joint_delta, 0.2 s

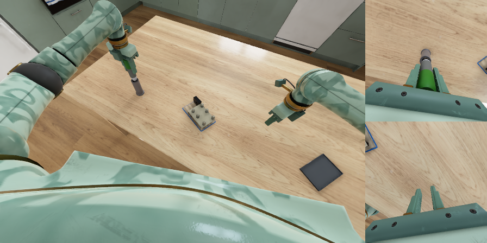R joints 56 56 -62 106 102 -109 39, 441 -299 122, 0 0 -100, 66 -75 0, 23. L joints 66 39 -51 69 103 -122 47, 569 346 166, -1 1 -100, -27 -96 0, 32. Torso joints 345. Base. Camera 126 12 601, 45 9 -89, 19 -98 0

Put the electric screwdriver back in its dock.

R500500500500500500500500 L497501501502497504499469 B500500500
